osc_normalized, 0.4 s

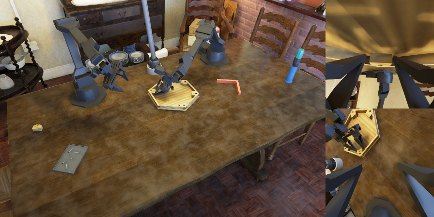R 315 -319 950, -1 52 -85, 68 -62 -38, 66. L 236 -107 786, -40 -58 -71, 83 -56 -1, 51. Camera 1238 -594 1619, -66 35 -66, 47 88 0

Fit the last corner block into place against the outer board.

[0.204, -0.385, -0.133, -0.154, 0.055, -0.285, -0.88, 0.050, 0.042, 0.245, -0.003, 0.000, 0.035, -0.53]
